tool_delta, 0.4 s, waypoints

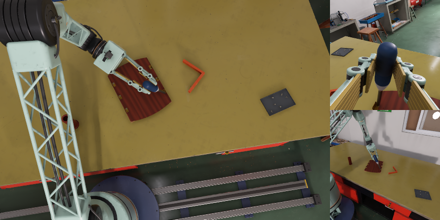R -76 1050 439, 80 31 -51, -60 37 -71, 35. Base. Camera 1235, -1 95 30, 100 1 0

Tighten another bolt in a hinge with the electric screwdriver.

R503487490498498495491 B500500500
